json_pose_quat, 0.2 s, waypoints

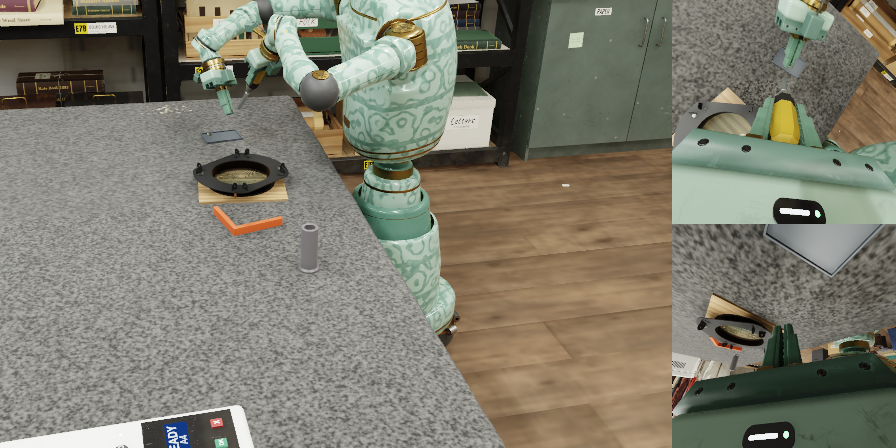R 480 -146 114, -21 51 -83, -69 -68 -25, 3. L 425 0 258, 23 -58 -78, -89 -45 7, 29. Base. Camera 816 2150 975, -25 -84 -47, -96 27 4
{"right": {"position": [0.480, -0.146, 0.114], "rotation": [0.213, -0.896, 0.336, 0.197], "gripper": 0.003}, "left": {"position": [0.425, 0.000, 0.258], "rotation": [0.201, 0.809, -0.485, 0.265], "gripper": 0.029}, "base": [0.000, 0.000, 0.000]}

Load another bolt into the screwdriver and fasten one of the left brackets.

{"right": {"position": [0.482, -0.141, 0.118], "rotation": [0.205, -0.837, 0.445, 0.243], "gripper": 0.000}, "left": {"position": [0.424, 0.001, 0.259], "rotation": [0.201, 0.808, -0.485, 0.266], "gripper": 0.019}}
